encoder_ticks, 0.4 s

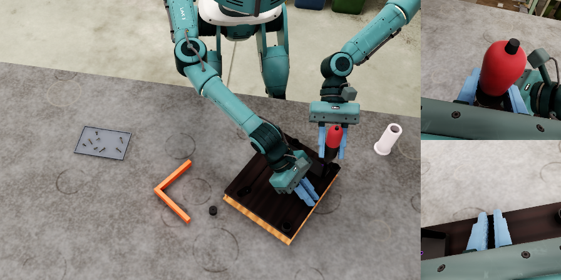R joints 81 0 -88 36 -83 35 -19, 716 69 825, 53 56 -64, 73 -68 2, 11. L joints 112 29 -116 92 -132 45 74, 664 100 960, 85 -15 -51, -22 -97 -8, 34. Torso joints 262. Base. Camera 1154 -240 1830, -54 6 -84, 10 100 0
2972,2050,1046,2463,1099,2443,1837,11,3326,2375,729,3099,547,2559,2893,34,262,0,0,2048

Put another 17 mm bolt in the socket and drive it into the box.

2955,2033,1042,2428,1104,2461,1816,11,3326,2363,732,3100,549,2559,2891,10,261,0,0,2048
